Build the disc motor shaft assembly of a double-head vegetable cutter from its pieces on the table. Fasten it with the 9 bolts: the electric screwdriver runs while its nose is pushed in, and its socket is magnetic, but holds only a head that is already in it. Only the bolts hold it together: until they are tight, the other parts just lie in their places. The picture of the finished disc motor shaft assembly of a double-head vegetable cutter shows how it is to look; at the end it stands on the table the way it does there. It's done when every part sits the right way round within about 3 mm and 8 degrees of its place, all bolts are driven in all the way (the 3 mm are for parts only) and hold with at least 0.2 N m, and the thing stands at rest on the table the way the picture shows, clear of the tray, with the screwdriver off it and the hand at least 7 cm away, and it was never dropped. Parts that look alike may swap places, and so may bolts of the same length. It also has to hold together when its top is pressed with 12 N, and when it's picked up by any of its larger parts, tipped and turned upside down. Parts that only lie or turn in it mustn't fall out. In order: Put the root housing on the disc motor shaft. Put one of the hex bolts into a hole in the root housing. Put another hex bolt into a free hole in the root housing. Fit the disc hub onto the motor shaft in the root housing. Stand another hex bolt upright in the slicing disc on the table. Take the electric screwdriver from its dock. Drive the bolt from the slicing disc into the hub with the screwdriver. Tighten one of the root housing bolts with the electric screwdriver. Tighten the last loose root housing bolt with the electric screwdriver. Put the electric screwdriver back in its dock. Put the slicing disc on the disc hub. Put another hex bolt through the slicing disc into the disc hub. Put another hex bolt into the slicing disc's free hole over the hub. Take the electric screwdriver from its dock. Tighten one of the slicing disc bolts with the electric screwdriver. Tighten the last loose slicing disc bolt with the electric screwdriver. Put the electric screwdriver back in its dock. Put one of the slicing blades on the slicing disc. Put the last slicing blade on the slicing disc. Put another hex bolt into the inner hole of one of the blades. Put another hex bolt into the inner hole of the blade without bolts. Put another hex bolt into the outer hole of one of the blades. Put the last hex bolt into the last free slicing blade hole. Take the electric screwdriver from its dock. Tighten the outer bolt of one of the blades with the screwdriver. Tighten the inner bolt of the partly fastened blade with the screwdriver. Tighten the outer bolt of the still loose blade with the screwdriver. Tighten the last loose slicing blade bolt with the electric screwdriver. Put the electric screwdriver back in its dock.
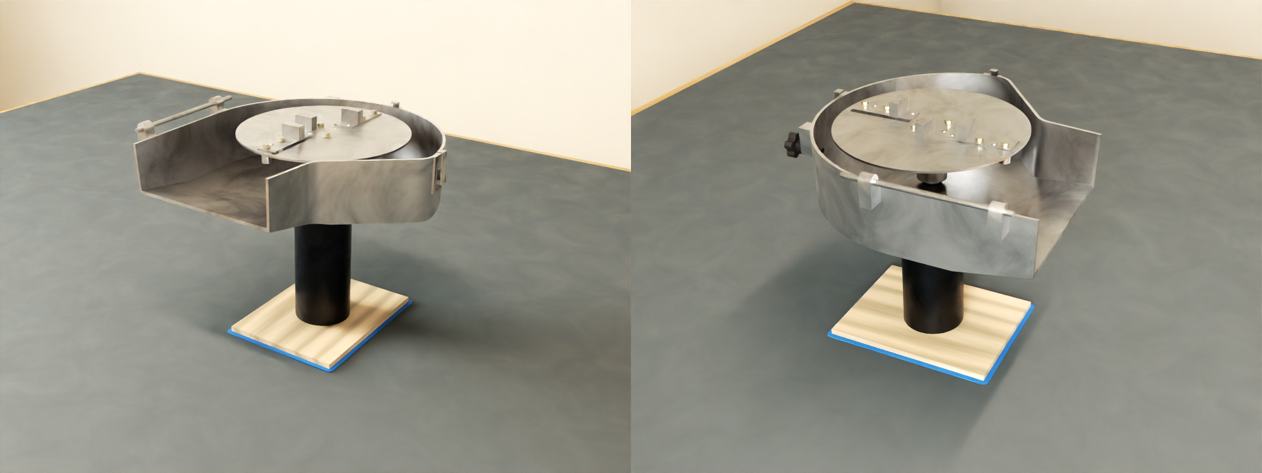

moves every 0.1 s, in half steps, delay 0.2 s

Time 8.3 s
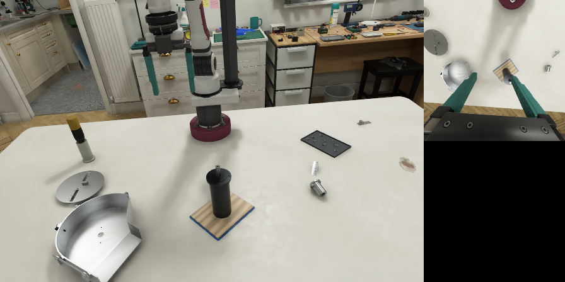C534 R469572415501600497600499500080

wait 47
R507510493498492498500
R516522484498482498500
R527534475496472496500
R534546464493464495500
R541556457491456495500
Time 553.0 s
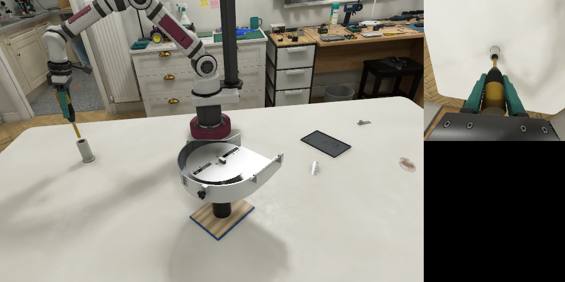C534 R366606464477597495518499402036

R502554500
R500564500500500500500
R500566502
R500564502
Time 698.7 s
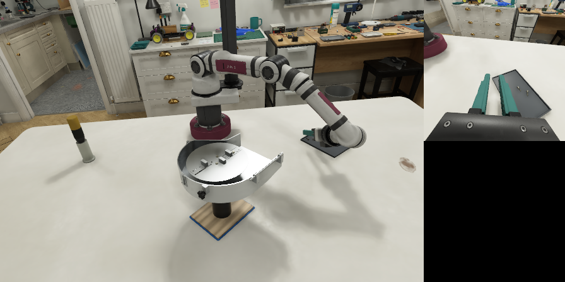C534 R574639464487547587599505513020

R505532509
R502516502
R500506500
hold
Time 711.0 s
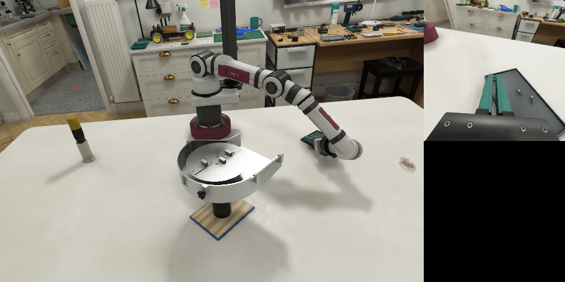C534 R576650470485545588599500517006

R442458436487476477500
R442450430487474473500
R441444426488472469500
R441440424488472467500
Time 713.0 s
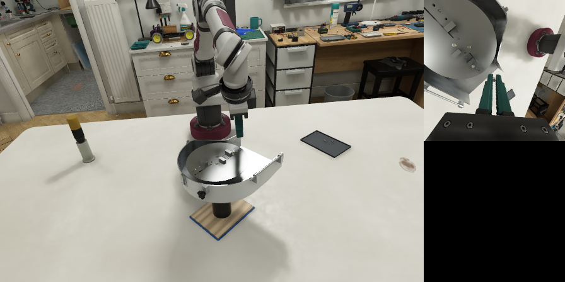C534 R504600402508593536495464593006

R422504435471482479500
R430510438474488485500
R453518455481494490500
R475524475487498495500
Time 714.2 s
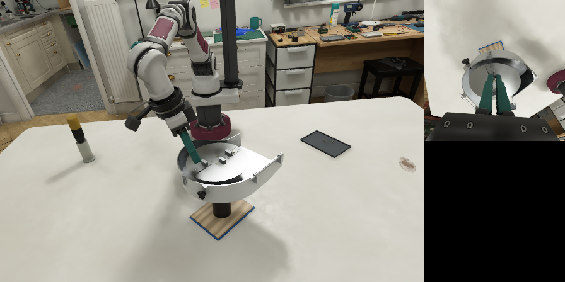C534 R479603381525596511469497595006

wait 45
R500504500
R500508498
R500510498
R500510498
R500510500
R500508500
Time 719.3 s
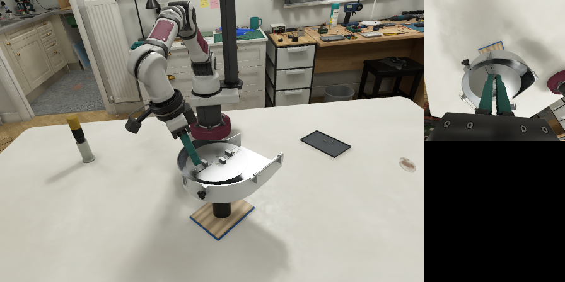C534 R479604381525596511469497595006

R498506498
R498506498
R498506500
R500506500
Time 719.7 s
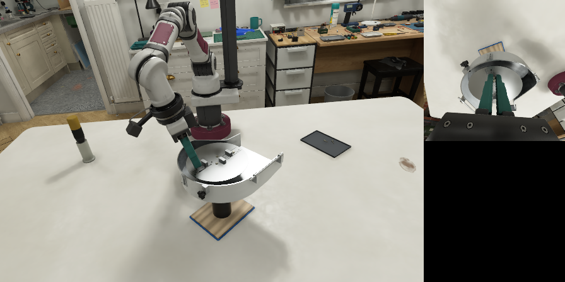C534 R479606380525596511469497595006

R498508500
hold
hold
hold
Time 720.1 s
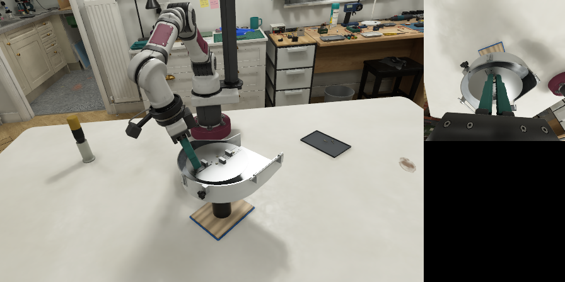C534 R479606380526596511469497595006

hold
hold
hold
hold
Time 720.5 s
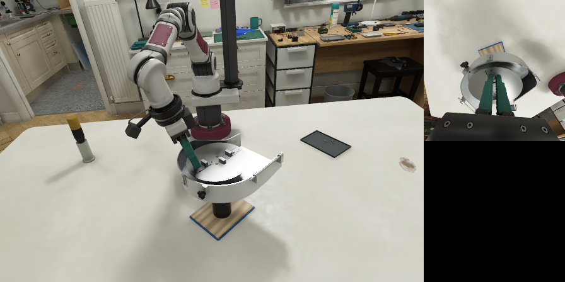C534 R479606380526596511469497595006

hold
R500506500
R502504500
R502504502
hold
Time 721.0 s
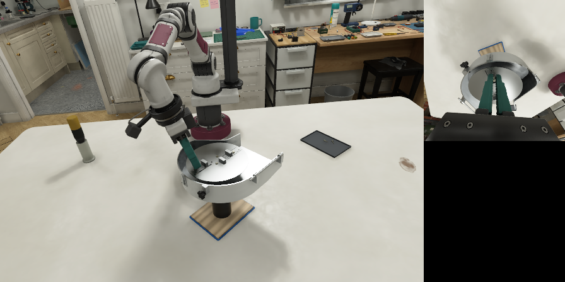C534 R479606380526596511469497595006

R502504502
hold
R502504502
hold
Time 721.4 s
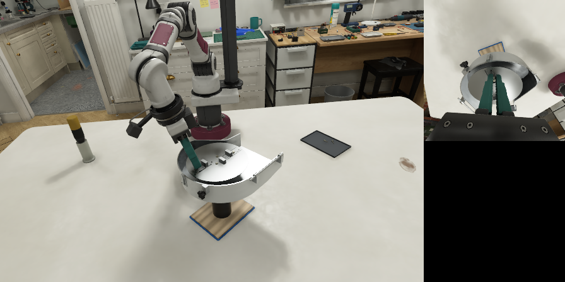C534 R479607381525596511469497595006

R500500500
hold
hold
hold
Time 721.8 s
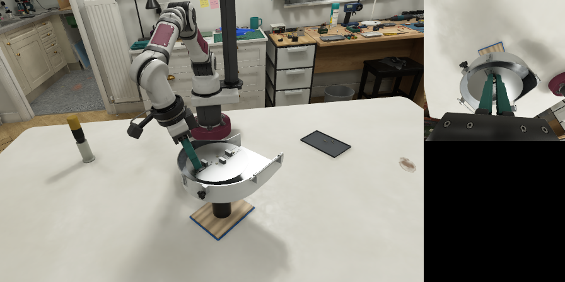C534 R479607381525596511469497595006

hold
hold
hold
hold
hold
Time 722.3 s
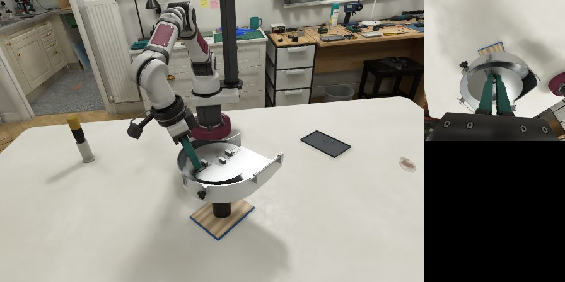C534 R479607381525596511469497595006

R500500500500500500515
R500500500500500500506
hold
hold
hold
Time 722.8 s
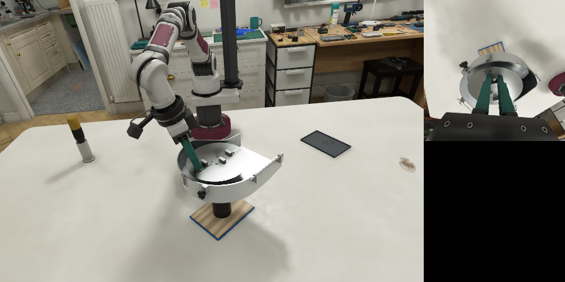C534 R479607381525596511469497595020

hold
hold
hold
hold
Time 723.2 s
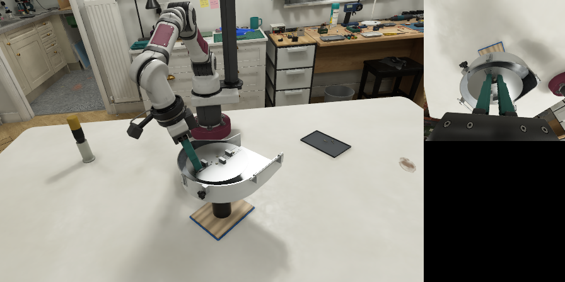C534 R479607381525596511469497595012

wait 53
R502496500
R506480503502500500500
R517468510504498500500
R541466523508498499500
R567470537512500503504
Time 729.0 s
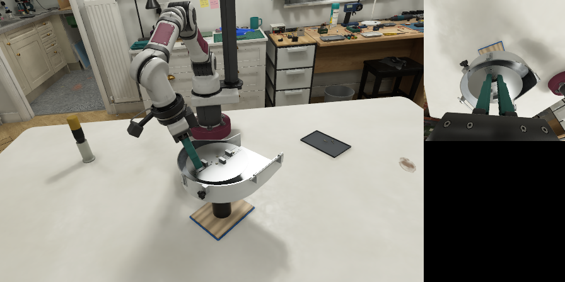C534 R480605381525596512469497595012

R586482544515506508500
R594496548514512513500
R594506548512518517500
R594512548510522519500
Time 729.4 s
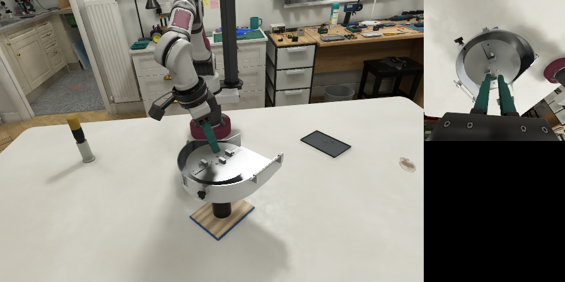C534 R493599388523596519470489595016

R592520548508524521500
R586528550505528522500
R584532551501530522504
R584536551498530520500
